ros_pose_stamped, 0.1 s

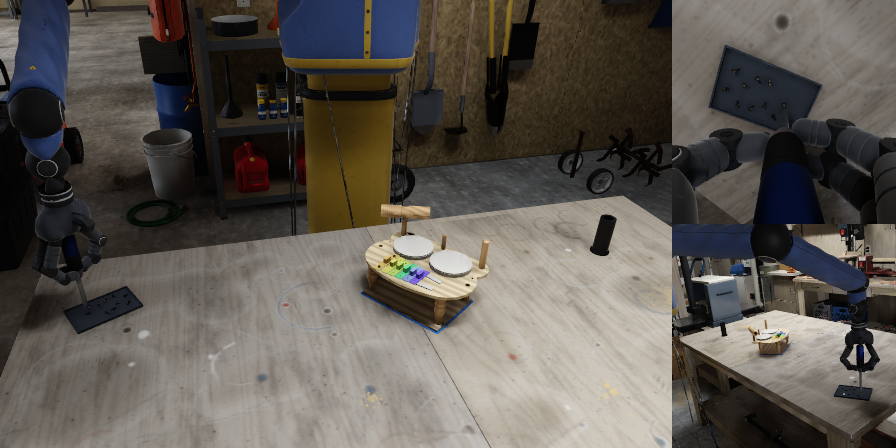R 801 -577 115, -1 -3 -100, 87 -48 1, 13, tips 0 -21 158, 15 15 159, -15 15 159. Base. Camera 1749 16 793, -87 -3 -50, -4 100 0
pose: {position: {x: 0.8006, y: -0.5774, z: 0.1151}, orientation: {x: 0.861, y: 0.508, z: -0.013, w: 0.012}}
gripper: {position: 0.0131}
thumb: {thumb_x: 0.0000, thumb_y: -0.0206, thumb_z: 0.1583}
index: {index_x: 0.0152, index_y: 0.0155, index_z: 0.1593}
middle: {middle_x: -0.0152, middle_y: 0.0146, middle_z: 0.1594}
base: {forward: 0.0000, left: 0.0000, turn_left: 0.000}

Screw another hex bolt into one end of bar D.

pose: {position: {x: 0.8028, y: -0.5755, z: 0.1123}, orientation: {x: 0.861, y: 0.508, z: -0.012, w: 0.012}}
gripper: {position: 0.0003}
thumb: {thumb_x: 0.0000, thumb_y: -0.0046, thumb_z: 0.1483}
index: {index_x: 0.0152, index_y: -0.0007, index_z: 0.1493}
middle: {middle_x: -0.0152, middle_y: 0.0043, middle_z: 0.1550}
